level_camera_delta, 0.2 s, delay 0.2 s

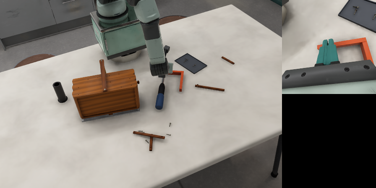R 52 875 1053, 13 66 74, 98 0 -18, 2. Camera 920, -5 70 71, 100 8 0

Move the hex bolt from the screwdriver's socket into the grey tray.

R503500519500500500499
